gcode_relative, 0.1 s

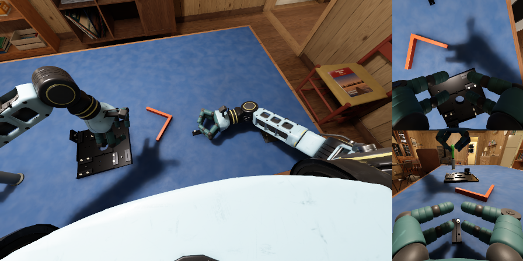R 395 -81 812, 1 98 -18, 100 -1 0, 9, tips 19 -13 109, 19 13 109, -19 13 109, -19 -13 110. L 377 174 910, -7 -20 -98, -95 32 0, 26, tips 19 21 109, 19 -21 109, -19 -21 109, -19 21 109. Base. Camera 114 -14 1367, 43 -10 -90, -22 -97 0

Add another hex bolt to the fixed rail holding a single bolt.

T1 G91 G1 X-5.4 Y-14.3 Z6.3 A-4.3 B0.2 C-2.0 S0.0
T1 M100 (thumb) 0.0 2.1 -1.0
T1 M100 (index) 0.0 -3.2 -2.1
T1 M100 (middle) 0.0 -3.2 -2.1
T1 M100 (ring) 0.0 3.3 -2.1
T2 G91 G1 X0.0 Y0.0 Z0.0 A0.0 B0.0 C0.0 S26.1
